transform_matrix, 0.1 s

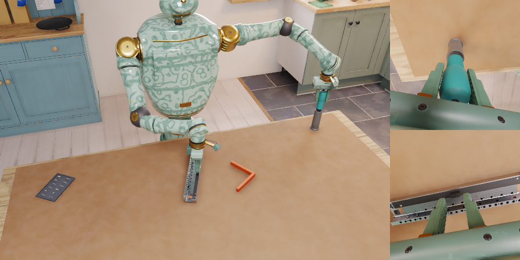R 482 -30 65, 0 0 -100, 93 -36 0, 29. L 297 671 177, -1 1 -100, -35 -94 -1, 37. Base. Camera 1578 -330 1108, -78 21 -60, 27 96 -1
right matrix: 0.357 0.934 0.001 0.482 0.934 -0.357 -0.003 -0.030 -0.003 0.002 -1.000 0.065; gripper: 0.029
left matrix: 0.937 -0.350 -0.008 0.297 -0.350 -0.937 0.009 0.671 -0.011 -0.006 -1.000 0.177; gripper: 0.037
base: 0.000 0.000 0.000

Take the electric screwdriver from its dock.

right matrix: 0.355 0.935 0.003 0.482 0.935 -0.355 -0.003 -0.031 -0.002 0.004 -1.000 0.066
left matrix: 0.937 -0.349 -0.006 0.297 -0.349 -0.937 0.012 0.671 -0.010 -0.009 -1.000 0.197; gripper: 0.027
